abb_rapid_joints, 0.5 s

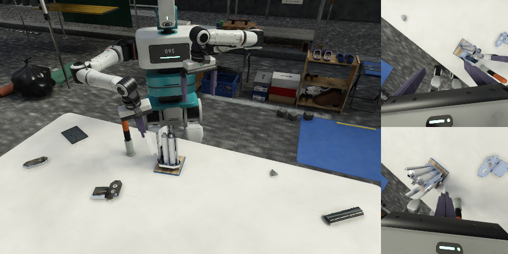R joints 90 33 -86 82 -79 94 40, 496 -152 201, -14 13 -98, 16 -98 -15, 0. L joints 110 28 -86 93 -71 102 -93, 442 103 340, 0 -1 -100, 33 -94 1, 126. Torso joints 366. Base. Camera 1440 -51 887, -81 9 -58, 13 99 -2
T_ROB_R: MoveAbsJ [90.2,33.3,-85.7,81.9,-79.5,94.2,39.6], vmax, fine, tool0;
T_ROB_R: g_MoveTo 0.0;
T_ROB_L: MoveAbsJ [110.5,28.1,-86.5,93.3,-70.6,101.6,-93.0], vmax, fine, tool0;
T_ROB_L: g_MoveTo 125.8;
Set_torso [366.4];
Set_base [0.0,0.0,0.0];

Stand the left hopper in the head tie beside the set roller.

T_ROB_R: MoveAbsJ [91.5,26.8,-88.9,83.4,-88.7,91.6,40.9], vmax, fine, tool0;
T_ROB_R: g_MoveTo 0.4;
